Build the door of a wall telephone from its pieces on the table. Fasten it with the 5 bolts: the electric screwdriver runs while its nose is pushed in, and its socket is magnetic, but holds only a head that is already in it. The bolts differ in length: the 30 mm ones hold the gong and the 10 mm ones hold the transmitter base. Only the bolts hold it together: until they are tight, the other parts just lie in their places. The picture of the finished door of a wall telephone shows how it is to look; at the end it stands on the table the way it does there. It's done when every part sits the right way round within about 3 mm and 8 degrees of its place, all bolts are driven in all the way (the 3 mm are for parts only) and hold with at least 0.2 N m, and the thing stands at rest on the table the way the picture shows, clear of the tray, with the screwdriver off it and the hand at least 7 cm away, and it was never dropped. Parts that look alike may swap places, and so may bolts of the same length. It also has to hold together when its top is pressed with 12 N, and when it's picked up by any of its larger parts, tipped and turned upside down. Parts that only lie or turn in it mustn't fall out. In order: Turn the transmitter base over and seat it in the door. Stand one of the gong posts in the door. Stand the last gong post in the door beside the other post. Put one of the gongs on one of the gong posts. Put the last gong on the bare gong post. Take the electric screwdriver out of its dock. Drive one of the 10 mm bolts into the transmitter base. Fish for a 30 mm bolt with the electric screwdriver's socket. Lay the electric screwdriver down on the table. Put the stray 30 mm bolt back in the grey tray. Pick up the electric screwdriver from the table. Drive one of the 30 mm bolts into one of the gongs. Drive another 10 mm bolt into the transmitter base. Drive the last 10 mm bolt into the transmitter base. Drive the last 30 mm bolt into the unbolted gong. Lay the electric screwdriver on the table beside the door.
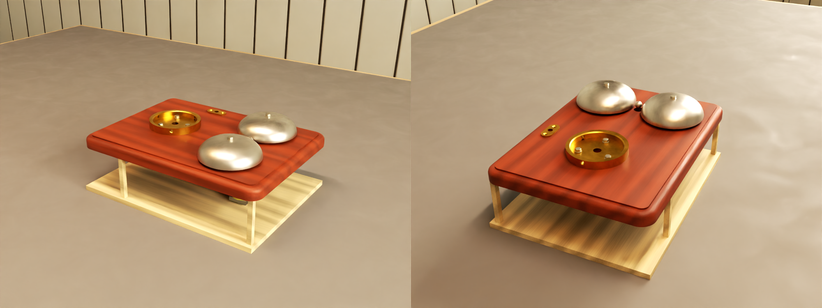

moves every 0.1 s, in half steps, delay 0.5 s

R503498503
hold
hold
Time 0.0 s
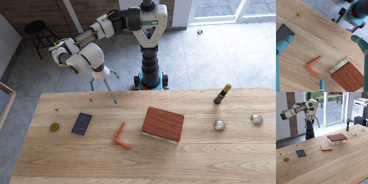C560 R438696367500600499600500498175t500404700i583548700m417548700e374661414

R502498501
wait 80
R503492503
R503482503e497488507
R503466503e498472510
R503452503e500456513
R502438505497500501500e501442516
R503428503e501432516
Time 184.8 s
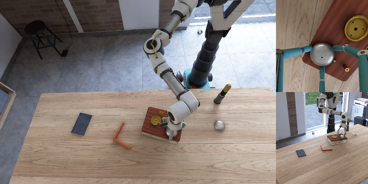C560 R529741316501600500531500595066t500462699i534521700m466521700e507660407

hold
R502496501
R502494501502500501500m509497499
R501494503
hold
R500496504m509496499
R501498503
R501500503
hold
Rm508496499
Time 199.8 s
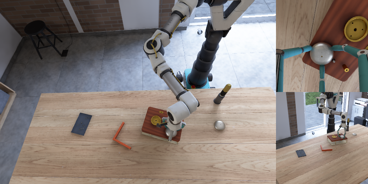C560 R528740316502600500531499595065t500461699i533520699m467519699e507660407

Rt500506499i493496499
hold
Rm507496499
hold
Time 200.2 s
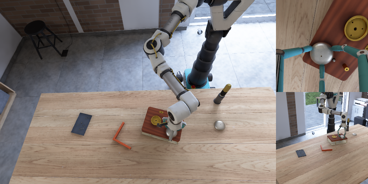C560 R529740316502600500531500595062t500462699i532519699m468518699e507660407

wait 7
R503498503501500503500
hold
hold
R502500505
Ri492496499
R502502505
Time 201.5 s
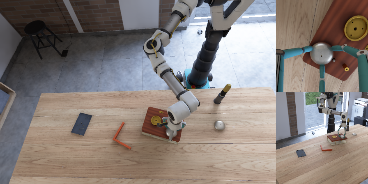C560 R529740316502600500531500595061t500463699i532519699m469519699e507660407

R503504503
hold
hold
hold
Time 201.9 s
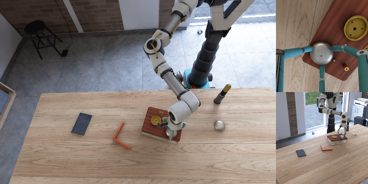C560 R529740316501600500531500595061t500463699i532519699m469518699e508660406

hold
hold
hold
hold
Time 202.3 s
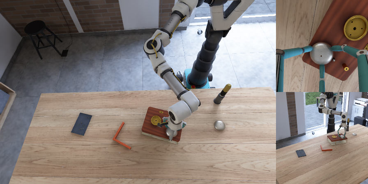C560 R529740316500600500531500595061t500463699i532518699m469518699e508660407

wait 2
Rt500504499i494498499m506498499
Rt500503500i496498500m504499500
Rt500502500i498499500m502499500
Rt500501500i500499500m500499500
Rt500499500i501500500m499500500
Rt500499500i501501500m499501500
Rt500498500i501501500m498501500
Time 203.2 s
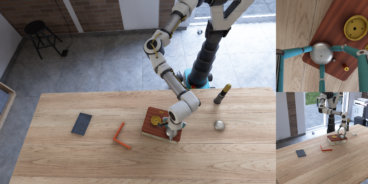C560 R529740316500600500531500595061t500462699i532519699m469518699e508660407

Rt500498500i502501500m498501500
Rt500498500i502501500m498502500
R501498503i501501500m497502500
Rt500495500i504503500m493505500
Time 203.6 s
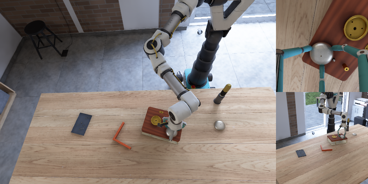C560 R529740316500600500531500595065t500460699i534519699m467519699e508660407

Ri504503500m492505500
Rm492505500
Rm495503501
Ri501500500
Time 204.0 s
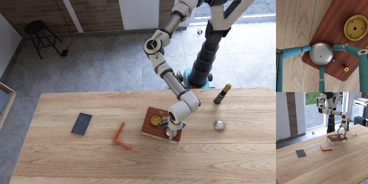C560 R529741316501600500531499595069t500458699i536520699m466520699e508660407

hold
hold
Rm499500500
hold
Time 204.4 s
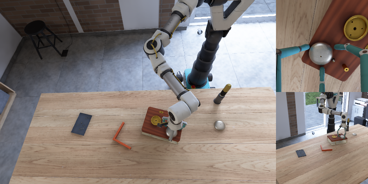C560 R529741317501600500531499595081t500453699i539523699m458524699e508660407

Rm500500501
Rm500499501
R503496503
R501494503
R501488503m500499500
R501480503m501499500
R502468501
R504458502
R502458501
R502464501
R502476501
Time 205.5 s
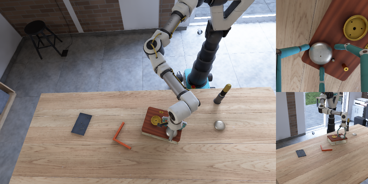C560 R529740317501600501531499595081t500453699i540523699m458524700e507660407

hold
hold
hold
hold
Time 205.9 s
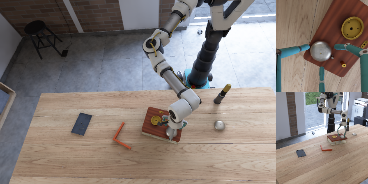C560 R529735316500600500531500595080t500453699i540523699m459523700e506658407

hold
hold
hold
hold
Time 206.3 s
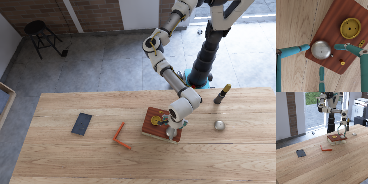C560 R529732316500600500531499595080t500453699i540523699m459523700e506657406

R503496503
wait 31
Rt500499500i501501500m500501499
R507494503500498500500t500495500i505503500m496503499
R517492506500494500500
R538488509500488500500m497502500
R559486511498482499500
R585484517498472499500
R605484521500464500500
R623488525500458500500
R633494528500456500500
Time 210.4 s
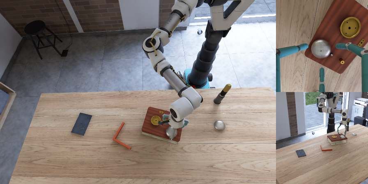C560 R530732317501600500529499596089t500449699i544525699m456526699e506657406

R634504528500456500500
R636510529501454498500
R635520527501454498500e549514470
R635526527501454498500
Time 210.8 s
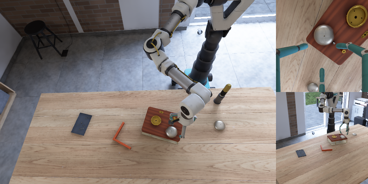C560 R543730319501600500514500599090t500449699i545526699m455526699e508658406

R633534526500454500500
R633540526500452500500
R627548525500454500500
R619552524500456500500
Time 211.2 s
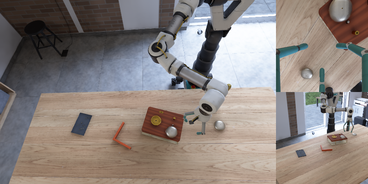C560 R565731323501600500488500599090t500449699i545526699m455526699e514660402

R605552521498460499500
R590548519499466497500
R568538516499474497500
R550528512500480500500
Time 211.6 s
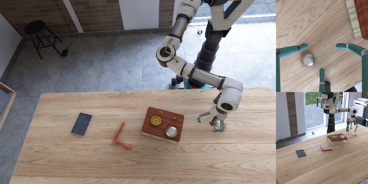C560 R587737327501600501462499593090t500449699i545526699m455526699e523663396

R529518509500488500500
R515508505
hold
hold
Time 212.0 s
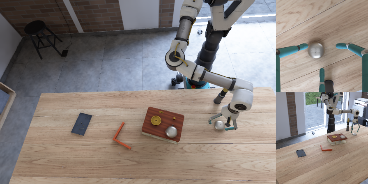C560 R604745330501600501443500582090t500449699i545526699m455526699e534668393

hold
hold
hold
hold
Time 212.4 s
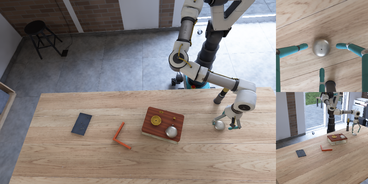C560 R608749331501600501438499578090t500449699i545526699m455526699e538670392

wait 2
R502502501t500501500i499499500m501499500
R503510499t500503500i497498500m503498500
R503524497
R502536496t500503500i497498500m503498500
R502542496t500503500i497498500m503498500
R501538498
R503530499t500503500i497499500m503499500
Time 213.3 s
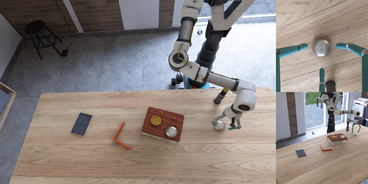C560 R608749331501600501438500578089t500449699i544525699m456526699e538670392

R500522500t500503500i497499500m503499500
R502512501
Rt500500501i501500500m499500500
R502500501m499500500
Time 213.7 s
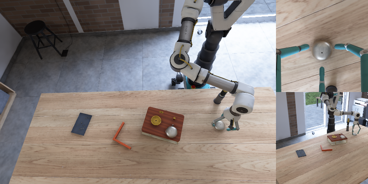C560 R608755330501600501438499578081t500453699i540523699m460523699e540672392

hold
R501498503
hold
Rt500502499i499499500m501499500
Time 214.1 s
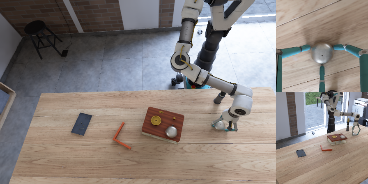C560 R608759330501600501438499578075t500456699i537522699m462522699e541673393

Ri498499500m502499500
Rt500506499i492496499m508495499
Rt500509499i488494498m512493498
Rt500509499i489494498m511494498
R502500501t500502500i498499500m501500500
Rt500500501i499499501m499501501
R502500501
Ri499499500
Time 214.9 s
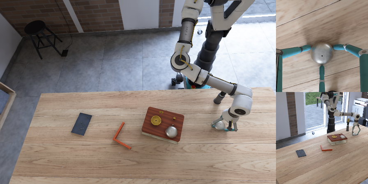C560 R608759330501600501438500578070t500458699i536521699m464521699e541674393

hold
Rm499500500
R498498508i499500500
R492498514t500500499
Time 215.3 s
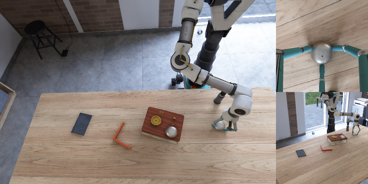C560 R608759330501600501438500578065t500461699i534520699m467519699e541674393

R480500528
R470500541t500501500
R461498551
R456500557
R453500560
R452500562
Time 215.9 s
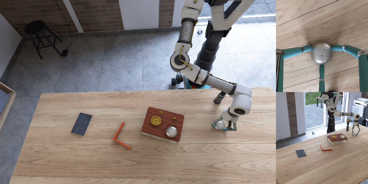C560 R608759331501600501438500578067t500460700i534520699m466519699e541674393

R452500562
R454500562
R454500562
R452500562
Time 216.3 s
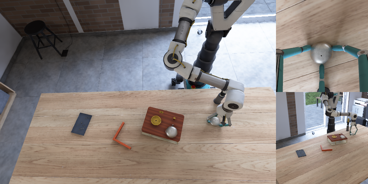C560 R601759339501600501438500578067t500459700i534520699m466519699e532675397

R452500562
R452500562i501500500
R454500562
R454500562
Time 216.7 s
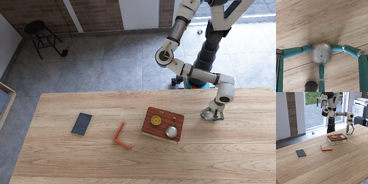C560 R594759348501600501438500578066t500459700i534520699m466518699e521675403

R454500562
R452500562
R452500562
R452500562
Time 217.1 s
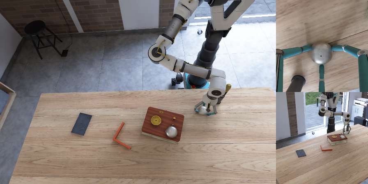C560 R586759358501600501438500578067t500459700i534519699m466519699e512674410

R452500562
R452500562
R452500562
R454500562
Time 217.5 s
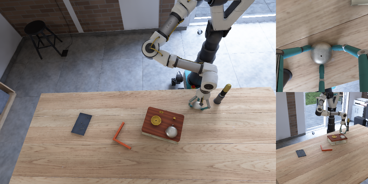C560 R578759368501600501438500578067t500459700i534519699m466519699e503673418

R455500559500502500500
R457500555500504500500
R466500546500512500500
R473500536501522503500
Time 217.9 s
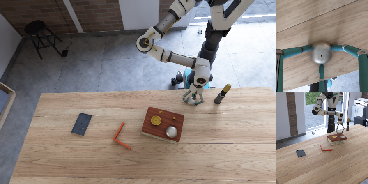C560 R570759378501600501438500578067t500459700i534519699m466518699e495670427

R486500522502532501500
R493500510500540500500
R498500504500546500500
R501498503500550500500
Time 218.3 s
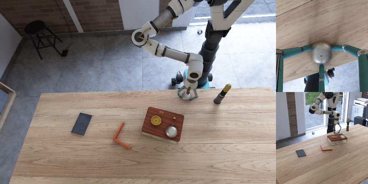C560 R563759387501600501439500579067t500459700i534519699m466519699e488666436

R501498503500550500500
R504500502500550500500
R502500501500548500500
R502498501500546500500
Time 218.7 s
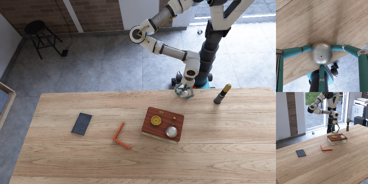C560 R560759390501600501453500588067t500459700i534518699m466519699e486665440

R502498501500538500500
R504500502500528500500
R504500502500516500500
hold
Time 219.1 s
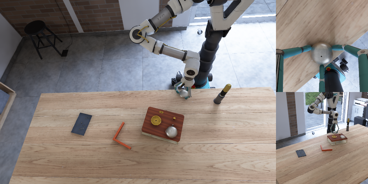C560 R560759390501600500476500597067t500459700i534518699m466520699e486666441

R503500499500504500500
hold
hold
hold
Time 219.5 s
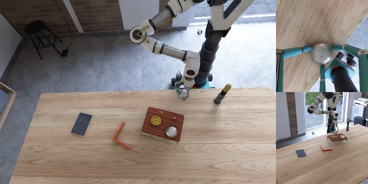C560 R560759390501600500500500600067t500460700i535519699m467522699e486667442

Re502518514
hold
hold
R501500503
R502500505
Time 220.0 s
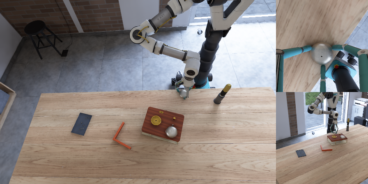C560 R560759390501600500502500600067t500460700i535519699m467523699e486667442

R502500510
R501500516
R503500521
R503500523
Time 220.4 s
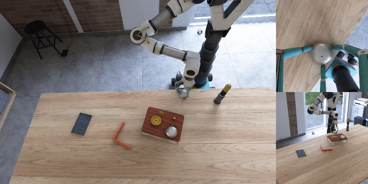C560 R560759390502600500502500600067t500460700i535519699m467523699e486669443

R504500526
R502498525502500501500
R503498523t500501500i501501501m499501501
R501498518
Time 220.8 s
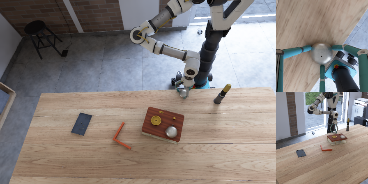C560 R560759391501600500502500600067t500459700i534519699m466520699e486669444

R502498496500500500500i500501500
Rt500502500
hold
Rt500501500
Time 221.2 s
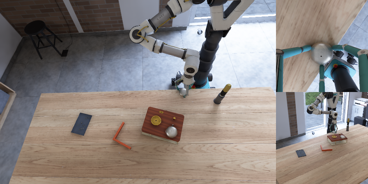C560 R560759394502600500502500600067t500459700i534519699m466519699e485669446

Rm501499499
R502498501t500499500
hold
hold
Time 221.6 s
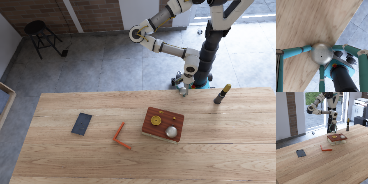C560 R560759395501600500503500600068t500460700i535520699m464521700e485669446

Rt500499500
hold
hold
Rm501499500
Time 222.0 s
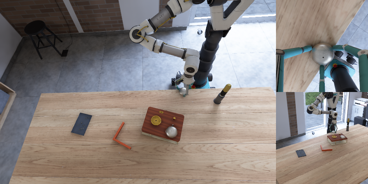C560 R560759395502600500503500600068t500461700i535520699m465521699e485669446

hold
hold
hold
hold
hold
hold
Rm502499500
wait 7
Rm502498500
hold
hold
hold
Rm501499500
hold
hold
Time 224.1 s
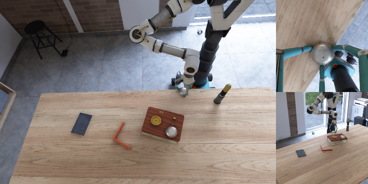C560 R560759395502600500503500600068t500460699i535521699m465520700e485669446

hold
hold
Rm501500500
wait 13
Rm501500499
hold
hold
hold
hold
Rm501499500
hold
R503498503m501499501
R502498505
R502498510
R501498512
R501498512
R502500510m499501500
R503498508
Rt500497500i503501500m496502500
hold
